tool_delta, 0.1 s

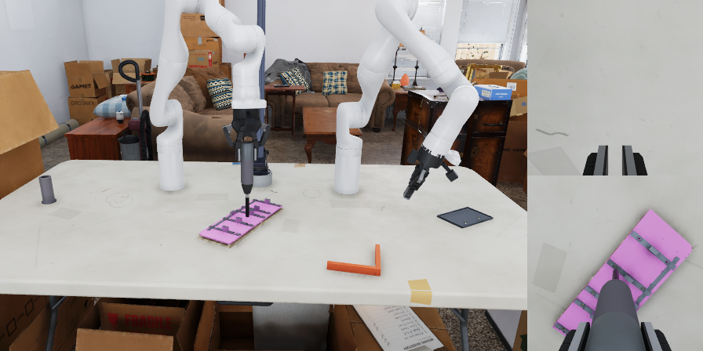R -47 342 1178, 0 100 1, -99 0 -15, 38. L 449 476 1224, -34 93 12, -33 1 -95, 10. Camera 585, 0 33 94, 100 0 0

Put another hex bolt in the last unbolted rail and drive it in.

R500500499500500500491 L519490492500504481500
